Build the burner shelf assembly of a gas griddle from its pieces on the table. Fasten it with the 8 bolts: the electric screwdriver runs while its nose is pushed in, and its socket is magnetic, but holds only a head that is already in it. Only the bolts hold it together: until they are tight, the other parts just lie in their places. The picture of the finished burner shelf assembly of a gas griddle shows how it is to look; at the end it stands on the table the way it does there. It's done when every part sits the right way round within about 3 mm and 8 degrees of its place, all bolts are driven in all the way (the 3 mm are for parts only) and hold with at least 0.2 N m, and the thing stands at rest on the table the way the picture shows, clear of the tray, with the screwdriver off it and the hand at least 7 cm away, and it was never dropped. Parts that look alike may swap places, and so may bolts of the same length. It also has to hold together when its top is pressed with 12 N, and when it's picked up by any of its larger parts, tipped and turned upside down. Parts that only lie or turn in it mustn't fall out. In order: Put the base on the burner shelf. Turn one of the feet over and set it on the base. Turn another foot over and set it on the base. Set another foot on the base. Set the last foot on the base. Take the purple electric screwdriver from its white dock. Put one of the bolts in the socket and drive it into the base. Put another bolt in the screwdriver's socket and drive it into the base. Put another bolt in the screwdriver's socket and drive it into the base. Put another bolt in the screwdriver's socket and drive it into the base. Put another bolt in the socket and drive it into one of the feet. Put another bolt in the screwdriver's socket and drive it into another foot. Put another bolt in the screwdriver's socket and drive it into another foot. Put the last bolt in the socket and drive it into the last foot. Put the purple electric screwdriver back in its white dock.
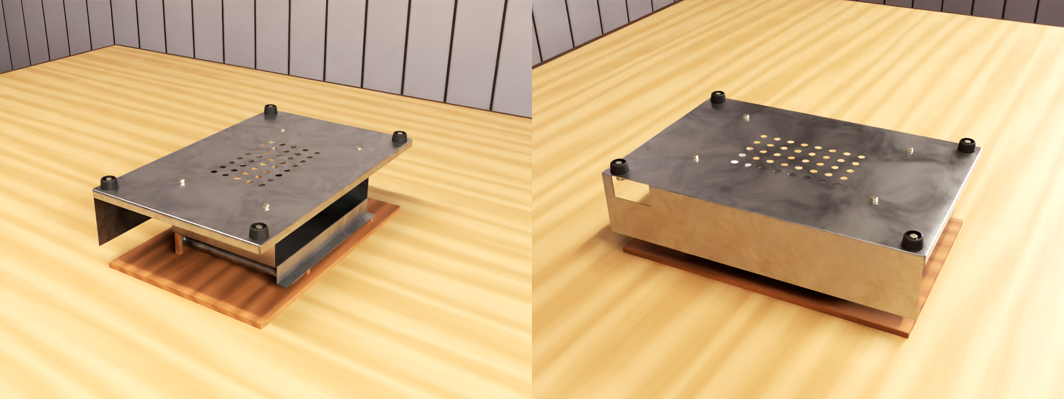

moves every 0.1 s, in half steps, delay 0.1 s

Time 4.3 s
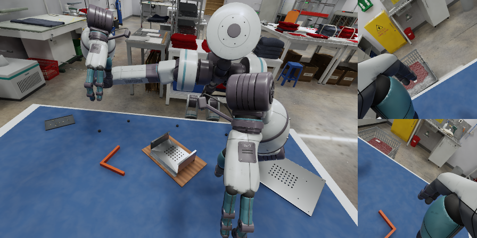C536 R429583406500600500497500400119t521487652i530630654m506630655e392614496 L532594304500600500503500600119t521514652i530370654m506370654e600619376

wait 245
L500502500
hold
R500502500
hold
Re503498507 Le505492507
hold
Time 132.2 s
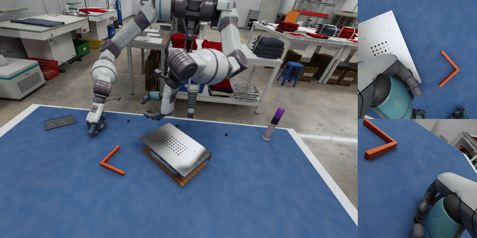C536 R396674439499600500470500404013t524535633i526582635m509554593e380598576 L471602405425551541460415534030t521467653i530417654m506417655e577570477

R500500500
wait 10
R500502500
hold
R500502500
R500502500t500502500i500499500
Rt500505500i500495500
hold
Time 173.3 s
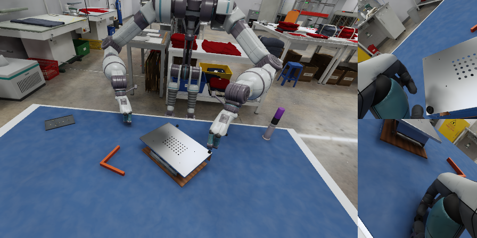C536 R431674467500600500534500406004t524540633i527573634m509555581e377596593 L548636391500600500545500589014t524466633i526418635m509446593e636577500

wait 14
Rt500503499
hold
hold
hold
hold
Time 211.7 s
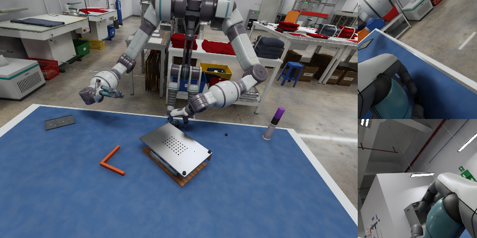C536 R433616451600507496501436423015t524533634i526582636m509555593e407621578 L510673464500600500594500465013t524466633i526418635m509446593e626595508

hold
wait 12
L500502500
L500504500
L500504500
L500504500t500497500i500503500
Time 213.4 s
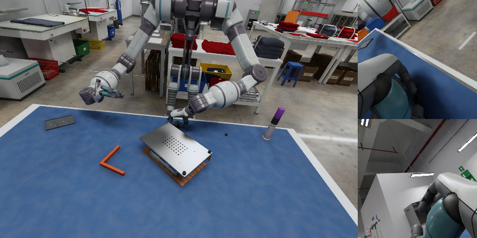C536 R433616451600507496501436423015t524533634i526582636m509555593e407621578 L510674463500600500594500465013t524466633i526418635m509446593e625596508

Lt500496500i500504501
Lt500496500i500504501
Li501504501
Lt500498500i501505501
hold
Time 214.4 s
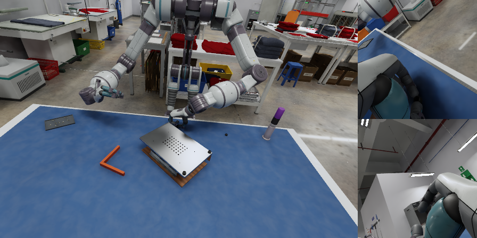C536 R433616451600507496501436423015t524533634i526582636m509555593e407621578 L510674464500600500594500465002t524459634i527427635m509446593e625596508

hold
Lt501497499i501504499m500500496
Lm500500496
L502504500m500500496
Lm500500496
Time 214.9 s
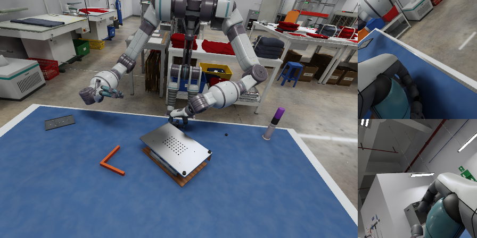C536 R433616451600507496501436423015t524533634i526582636m509555593e407621578 L510674463500600500594500465001t524459633i527428635m509446587e625596508

Lt500497499m500500496
hold
Lm500499497
Le481554546
hold
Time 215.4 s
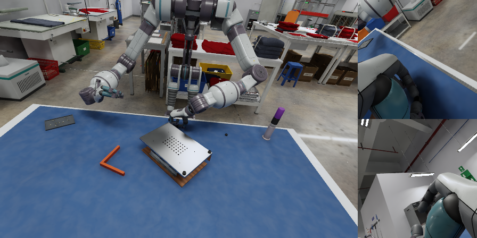C536 R433616451600507496501436423015t524533634i526582636m509555593e407621578 L510674463500600500594500465002t524459633i527428635m509445581e625596508

hold
hold
hold
hold
hold
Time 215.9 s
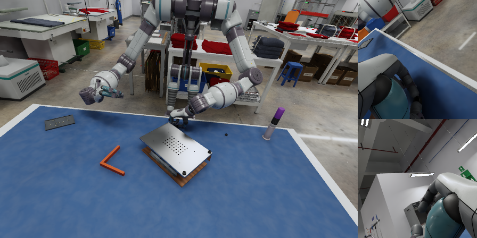C536 R433616451600507496501436423015t524533634i526582636m509555593e407621578 L510674464500600500594500465002t524459633i528429635m509445581e623602514

Lt502496499
hold
hold
hold
hold
hold
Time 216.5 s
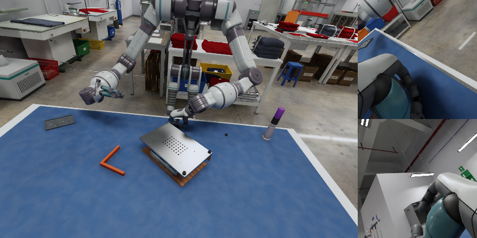C536 R433616451600507496501436423015t524533634i526582636m509555593e407621578 L510674464500600500594500465002t524459633i528429635m509445581e623602514

hold
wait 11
L500502500
L500496500
L500488500
L500474500
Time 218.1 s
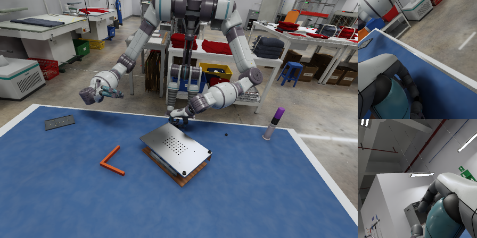C536 R433616451600507496501436423015t524533634i526582636m509555593e407621578 L510674464500600500594500465002t525459633i527428635m509445581e623602514

L500458500
L498436498500498500500
L495418495500494500500
L493408491500490498500
L492406485500486498500
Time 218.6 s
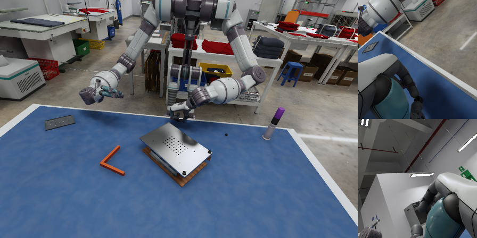C536 R433616451600507496501436423015t524533634i526582636m509555593e407621578 L509660463500600499594500467002t525459633i527428635m509445581e626598512

L489410478502482498500
L480422469502474498500
L469452449500462498500
L459480431500454500500
L460490427500456502500
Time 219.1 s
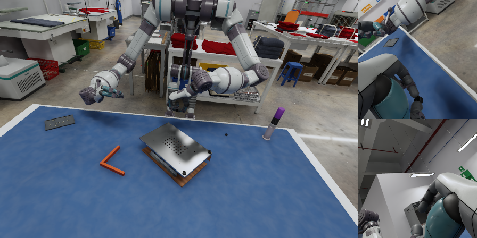C536 R433616451600507496501436423015t524533634i526582636m509555593e407621578 L506640457502600500599498483002t525459633i527428635m509445581e625593506

L463486434497464504500
L471486447498474502500
L479492461498482502500
L489496478
hold
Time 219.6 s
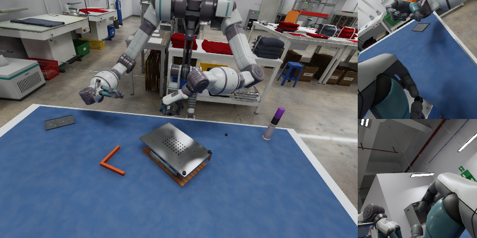C536 R433616451600507496501436423015t524533634i526582636m509555593e407621578 L497637440500600501599499517002t525459633i527428635m509445581e616594502

hold
hold
hold
hold
hold
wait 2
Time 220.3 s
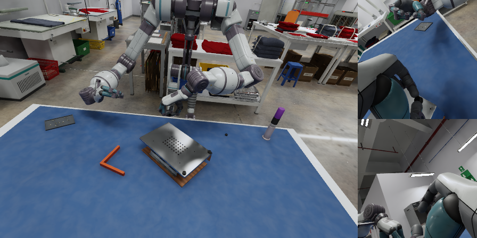C536 R433616451600507496501436423015t524533634i526582636m509555593e407621578 L497637439500600500598500518002t525459633i527428635m509445581e616594502

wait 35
L500504500
L500518500
L500536500
L498552500e499512510
L498558500
L500546500
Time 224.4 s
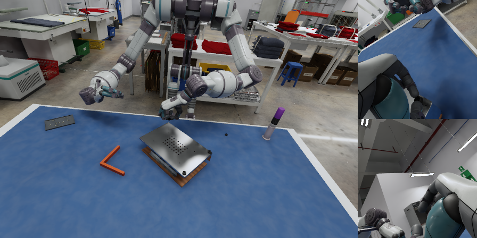C536 R433616451600507496501436423015t524533634i526582636m509555593e407621578 L496643439500600500598500518002t525459633i527428635m509445581e615596503

L500528500
L500514498
L498510500
Li500504498
hold
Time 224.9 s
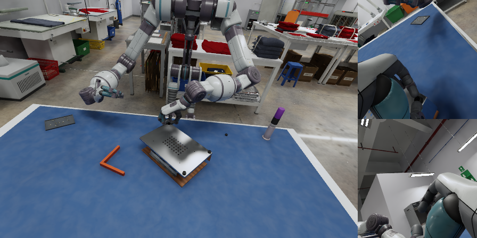C536 R433616451600507496501436423015t524533634i526582636m509555593e407621578 L496651439500600500598500518002t525459633i527428635m509445581e614598505

hold
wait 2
Lt500497499
Lt500499499i500502499
Lt500500499i500499500
Lt500501500
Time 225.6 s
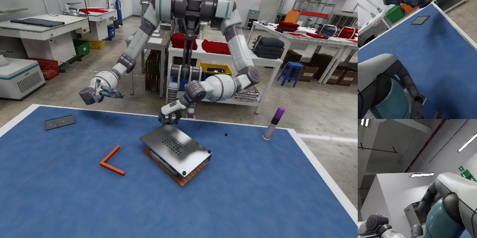C536 R433616451600507496501436423015t524533634i526582636m509555593e407621578 L496651439500600500598500518002t525459633i527429635m509445581e614598505

Li500499500
Lt500501500i500499500
Lt500502500i499498500
Lt500505500i499494500m500500501
Lt500507500i499492500m500501506
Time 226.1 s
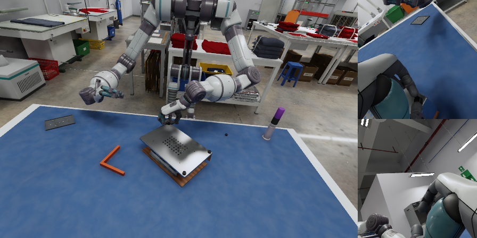C536 R433616451600507496501436423015t524533634i526582636m509555593e407621578 L496651439500600500598500518005t525461633i527426635m509445581e614598505

Lt500504500i499493500m500501509
Lm500501508
Lm500500506
hold
hold
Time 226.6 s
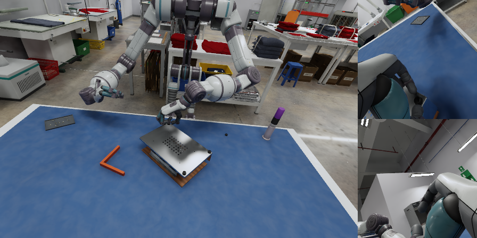C536 R433616451600507496501436423015t524533634i526582636m509555593e407621578 L496651439500600500598500518013t525466633i526418635m509446591e614598505

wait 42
L502492500
L502482500
L502464500
L504452501
L526444502500498500500
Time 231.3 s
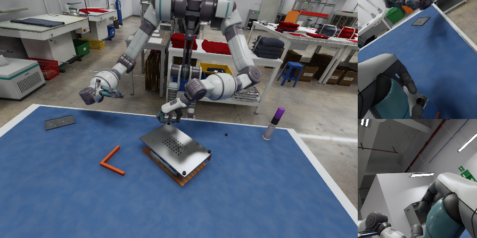C536 R433616451600507496501436423015t524533634i526582636m509555593e407621578 L496648439500600500598500518014t525466633i526418635m509446592e615597504

L553446508
L581468510
L600492510502498500500
L609510512
L609512512502498500500
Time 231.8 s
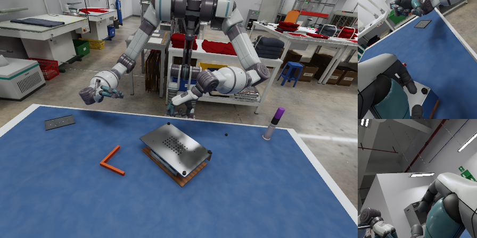C536 R433616451600507496501436423015t524533634i526582636m509555593e407621578 L512637441500600499598500519014t525466633i526418635m509446592e629592508

L605510513
L603510513500498500500
L603504511
L607504512
L607502512502498500500e572460547
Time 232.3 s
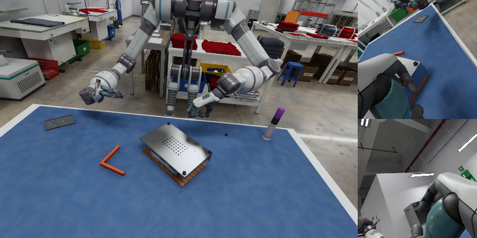C536 R433616451600507496501436423015t524533634i526582636m509555593e407621578 L539639444500600499598501521014t525466633i526418635m509446592e650587522

L605502513
L605500511
L605502511500498500500
L603520513
L595538512
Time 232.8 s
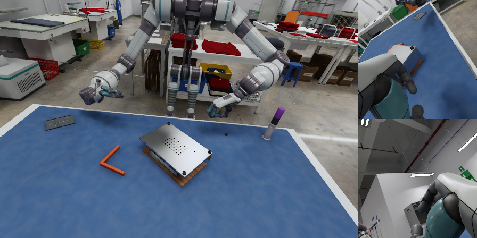C536 R433616451600507496501436423015t524533634i526582636m509555593e407621578 L567639448499600499598501522014t525466633i526418635m509446592e667577535

L577554509
L560560507
L542558504
L532546505
L518526503
